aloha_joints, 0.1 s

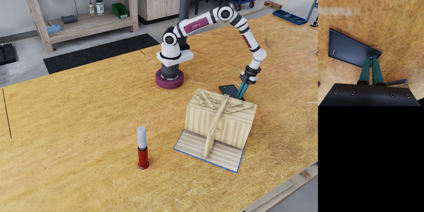R joints -43 52 89 -32 59 124, 336 247 20, 2 -27 -96, 100 8 0, 6. Camera 1007 -669 880, -64 38 -67, 50 86 1
[-0.758, 0.906, 1.548, -0.555, 1.031, 2.167, 0.08]

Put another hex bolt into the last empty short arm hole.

[-0.722, 0.836, 1.577, -0.524, 1.058, 2.104, 0.00]
